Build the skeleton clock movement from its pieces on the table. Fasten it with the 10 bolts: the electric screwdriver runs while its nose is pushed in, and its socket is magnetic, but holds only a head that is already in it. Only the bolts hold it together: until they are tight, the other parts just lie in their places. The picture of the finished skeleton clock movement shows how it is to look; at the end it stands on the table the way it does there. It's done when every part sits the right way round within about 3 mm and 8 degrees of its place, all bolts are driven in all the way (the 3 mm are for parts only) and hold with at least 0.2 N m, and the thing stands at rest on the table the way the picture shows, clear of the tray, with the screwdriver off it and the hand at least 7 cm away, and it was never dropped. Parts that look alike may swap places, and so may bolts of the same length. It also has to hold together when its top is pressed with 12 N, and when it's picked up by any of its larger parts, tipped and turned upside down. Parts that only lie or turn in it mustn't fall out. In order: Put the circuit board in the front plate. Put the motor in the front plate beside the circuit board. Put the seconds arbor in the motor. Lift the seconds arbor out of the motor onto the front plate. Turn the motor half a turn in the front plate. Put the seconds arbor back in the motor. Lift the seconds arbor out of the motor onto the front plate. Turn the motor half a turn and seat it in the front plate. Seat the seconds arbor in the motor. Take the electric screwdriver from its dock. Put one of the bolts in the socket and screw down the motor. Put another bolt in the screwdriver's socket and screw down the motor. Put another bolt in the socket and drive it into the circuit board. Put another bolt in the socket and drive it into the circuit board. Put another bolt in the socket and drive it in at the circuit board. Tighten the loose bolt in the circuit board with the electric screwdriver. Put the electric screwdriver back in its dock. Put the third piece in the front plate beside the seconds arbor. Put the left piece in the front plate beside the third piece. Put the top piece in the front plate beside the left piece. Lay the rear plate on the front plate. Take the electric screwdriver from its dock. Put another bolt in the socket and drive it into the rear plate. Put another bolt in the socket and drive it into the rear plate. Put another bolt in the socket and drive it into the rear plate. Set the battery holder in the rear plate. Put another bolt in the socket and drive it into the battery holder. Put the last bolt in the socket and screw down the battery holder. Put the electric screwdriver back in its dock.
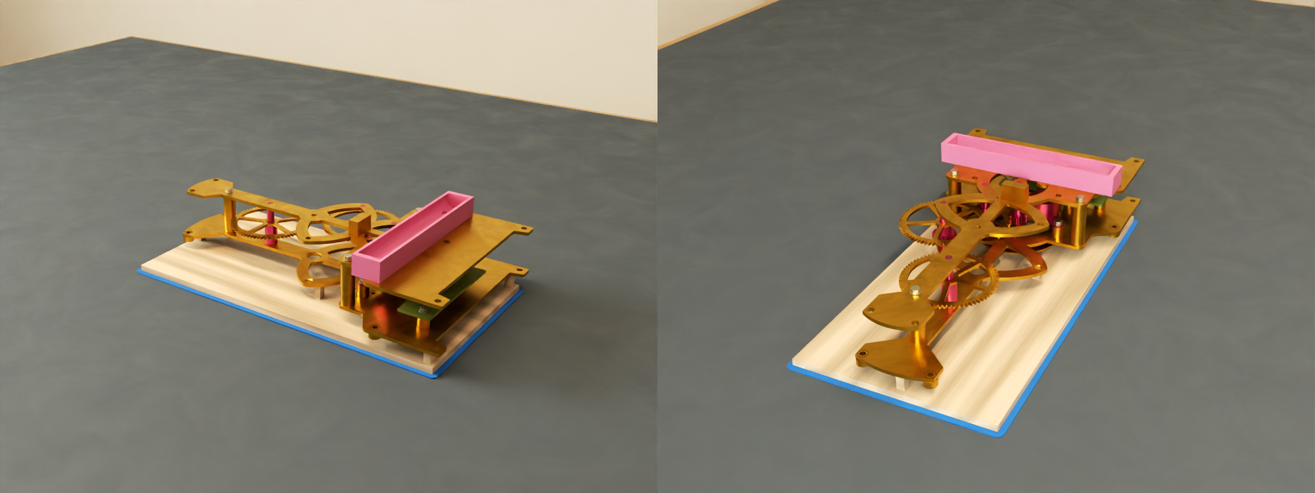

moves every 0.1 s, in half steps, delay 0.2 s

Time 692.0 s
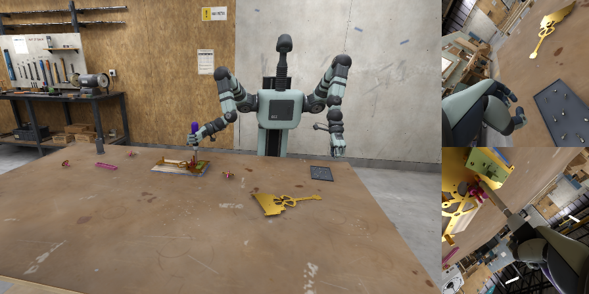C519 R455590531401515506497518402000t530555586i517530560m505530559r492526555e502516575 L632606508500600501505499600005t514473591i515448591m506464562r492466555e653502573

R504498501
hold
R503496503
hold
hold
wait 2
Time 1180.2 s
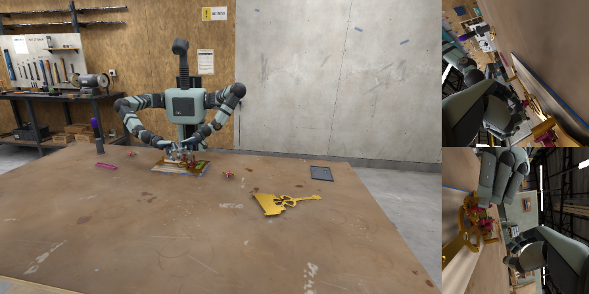C519 R445610521541569440584445495014t513526604i520553605m505553605r491534555e358560593 L451617542494551414600501494000t515469591i516456591m506462554r491464548e524538592

hold
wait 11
Li500504498
hold
hold
hold
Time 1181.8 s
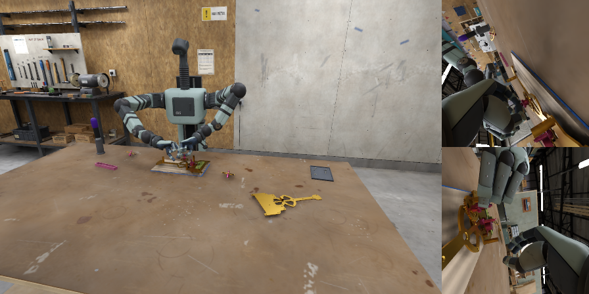C519 R445610521541569440584445495014t513526604i520553605m505553605r491534555e358560593 L451617542494551414600501494000t515469591i516456592m506462554r491464548e524538592

Li501503498
hold
hold
hold
Lt501495498
hold
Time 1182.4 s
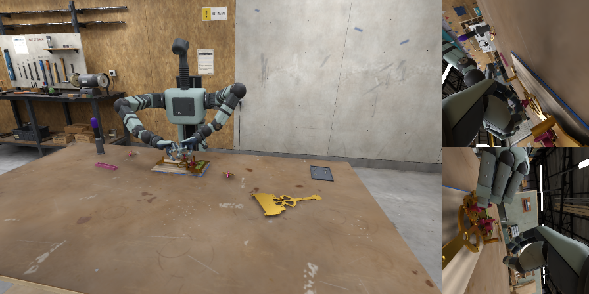C519 R445610521541569440584445495014t513526604i520553605m505553605r491534555e358560593 L451617542494551414600501494000t515469591i516456591m506462554r491464548e524538592

hold
Li500504498
hold
hold
hold
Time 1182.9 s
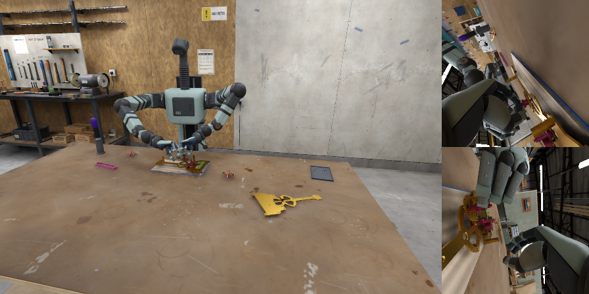C519 R445610521541569440584445495014t513526604i520553605m505553605r491534555e358560593 L451617542494551414600501494000t515468591i516456592m506462554r491464548e524538592

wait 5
L503500503
L504502504
L504502504
L503502503
L500502503
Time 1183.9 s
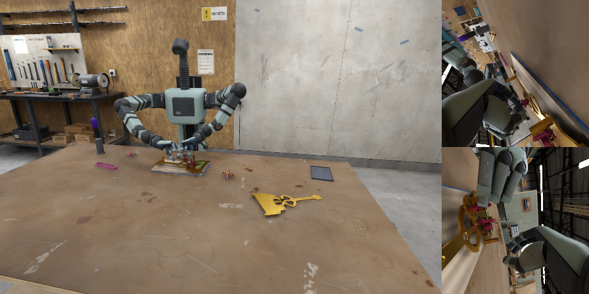C519 R445610521541569440584445495014t513526604i520553605m505553605r491534555e358560593 L452618543494551414600501494000t515468591i516456592m506462554r491464548e525538592

L500502503
hold
Lt502495497
hold
L499498501
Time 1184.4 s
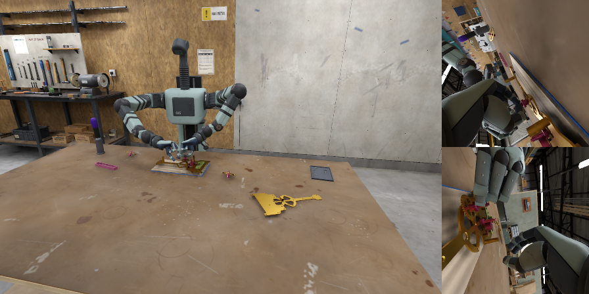C519 R445610521541569440584445495014t513526604i520553605m505553605r491534555e358560593 L452618543494551414600501494000t515468591i516456592m506462554r491464548e525539592

hold
Lt501495497
Li501503499
hold
hold
